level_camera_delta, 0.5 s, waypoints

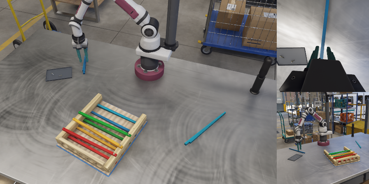R -344 941 1152, 0 100 0, 100 0 7, 27. Camera 1741, -2 73 68, 100 2 0

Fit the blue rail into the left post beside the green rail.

R500523500500500500495
